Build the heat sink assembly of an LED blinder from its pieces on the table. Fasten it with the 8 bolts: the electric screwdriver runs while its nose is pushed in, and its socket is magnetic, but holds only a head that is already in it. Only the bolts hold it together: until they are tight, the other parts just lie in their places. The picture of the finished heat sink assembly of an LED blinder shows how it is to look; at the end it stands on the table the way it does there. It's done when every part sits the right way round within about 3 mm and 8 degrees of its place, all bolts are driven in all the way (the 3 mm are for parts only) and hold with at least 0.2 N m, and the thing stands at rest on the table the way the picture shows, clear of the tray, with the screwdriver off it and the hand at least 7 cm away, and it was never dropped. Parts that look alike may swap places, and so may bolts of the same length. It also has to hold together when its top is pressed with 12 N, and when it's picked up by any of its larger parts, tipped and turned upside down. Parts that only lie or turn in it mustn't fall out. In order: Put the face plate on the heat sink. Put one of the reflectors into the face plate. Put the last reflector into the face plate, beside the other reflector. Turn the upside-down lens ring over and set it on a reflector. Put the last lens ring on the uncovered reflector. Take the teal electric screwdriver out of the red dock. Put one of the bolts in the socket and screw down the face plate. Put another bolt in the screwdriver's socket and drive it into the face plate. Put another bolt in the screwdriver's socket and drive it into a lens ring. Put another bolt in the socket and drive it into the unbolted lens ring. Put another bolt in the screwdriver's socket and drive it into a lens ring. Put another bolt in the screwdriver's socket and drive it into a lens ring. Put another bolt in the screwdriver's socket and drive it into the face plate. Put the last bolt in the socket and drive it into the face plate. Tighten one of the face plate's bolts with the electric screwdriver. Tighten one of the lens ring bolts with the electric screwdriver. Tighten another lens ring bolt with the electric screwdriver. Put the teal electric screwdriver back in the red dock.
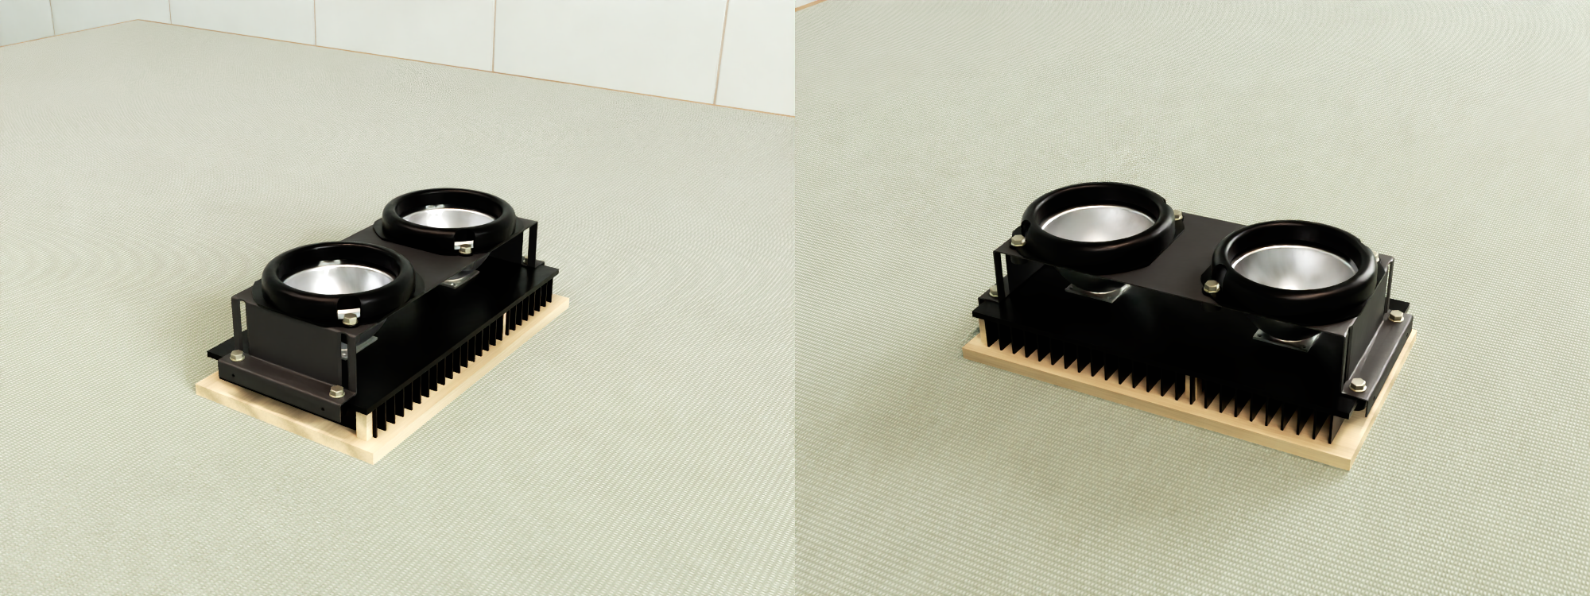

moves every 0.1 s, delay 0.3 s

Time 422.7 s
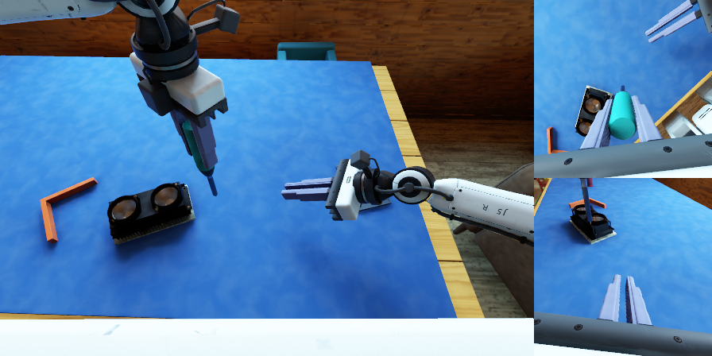C556 R509635329426560530542507591011e615568265 L468593320500600499576500435033e396522293 E500556

R550511518486507474500 L448501490499490500500
R550511517487507474500 L448501490500490500500
R545509515489507476500 L449501491500489501500
R539506513491506479500 L450501492499489501500
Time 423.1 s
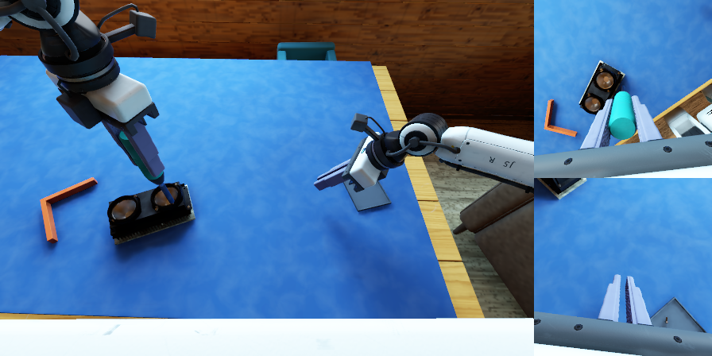C556 R531641338456588519554509584011e612560275 L445594317500600499586499449033e378525279 E500556

R528504510494505485500 L454502492499490500500
R517503506496503490500 L460503493500491500500
R509502503 L475506496500494501500
R502501501500500498500 L491509500
